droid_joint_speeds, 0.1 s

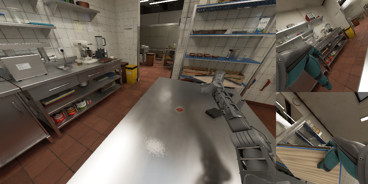R joints -14 73 52 56 -30 -37 71, 261 -1060 1036, 1 -90 -43, 6 -43 90, 19, tips 12 22 124, 19 56 124, 4 56 124, -13 55 122. L joints 52 75 -53 125 42 -38 44, 569 242 865, 47 -17 -87, -80 32 -50, 96, tips 15 12 123, 22 -106 124, 4 -106 125, -12 -107 122. Torso joints 132. Base. Head -46 30. Camera 223 -63 1321, 60 -62 -51, -71 -70 0

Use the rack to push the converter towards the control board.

[0.25, 0.01, -0.61, -0.43, -1.12, 0.01, 1.39, 0.96, 0.010, -0.003, -0.001, 0.005, -0.010, -0.011, 0.000, 0.000, 0.000, 0.000, 0.000, 0.000, 0.00, 0.00, 0.00, 0.00, 0.00, 0.00, 0.00, 0.00, 0.000, 0.000, 0.000, 0.000, 0.000, 0.000, 0.000, 0.000, 0.000, 0.000, 0.000, 0.000, 0.001, 0.000, 0.000, 0.00, 0.00, 0.00]
